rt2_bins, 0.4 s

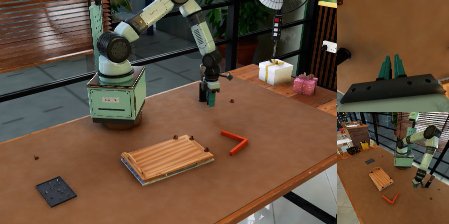R 418 111 65, 0 0 -100, 41 -91 0, 13. Camera 485 -1601 875, -14 88 -45, 99 15 -2

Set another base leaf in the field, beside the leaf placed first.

0 156 197 125 128 128 119 221
